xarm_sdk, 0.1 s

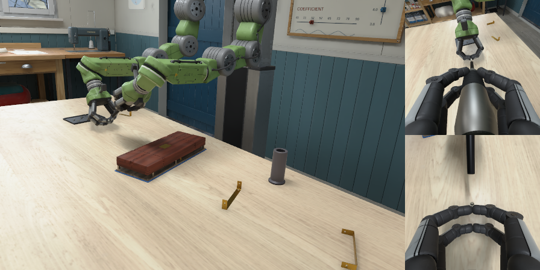R 573 -77 27, 0 59 -81, 100 0 0, 0, tips 18 -7 130, 18 6 131, -18 6 130, -18 -6 130. L 575 81 142, -4 -83 -56, -98 14 -13, 12, tips 18 15 144, 18 -13 144, -18 -13 145, -18 15 144. Base. Camera 1110 1116 423, -62 -71 -32, -76 64 5
right.set_servo_cartesian([572.7, -77.2, 27.3, 180.0, -36.0, 90.0])
right.set_gripper_position(0)
right.move_thumb(18.4, -6.7, 130.2)
right.move_index(18.4, 6.5, 130.9)
right.move_middle(-18.4, 6.5, 130.2)
right.move_ring(-18.4, -6.3, 129.8)
left.set_servo_cartesian([574.6, 81.3, 141.8, -166.6, -55.0, -109.0])
left.set_gripper_position(81)
left.move_thumb(18.4, 15.2, 144.4)
left.move_index(18.4, -12.9, 143.8)
left.move_middle(-18.4, -13.2, 144.6)
left.move_ring(-18.4, 14.6, 144.3)
base.move(0.0, 0.0, 0.0)

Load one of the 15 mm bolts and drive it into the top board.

right.set_servo_cartesian([572.6, -77.2, 27.4, 180.0, -36.0, 90.0])
right.move_thumb(18.4, -4.6, 128.8)
right.move_index(18.4, 3.3, 129.7)
right.move_middle(-18.4, 3.2, 128.6)
right.move_ring(-18.4, -4.1, 128.5)
left.set_servo_cartesian([573.7, 63.5, 144.3, -156.0, -47.0, -123.7])
left.set_gripper_position(0)
left.move_thumb(16.8, 0.1, 137.4)
left.move_index(21.4, 10.8, 132.0)
left.move_middle(-15.4, 11.7, 131.7)
left.move_ring(-15.4, -11.5, 130.4)
base.move(-0.1, -0.1, 0.0)
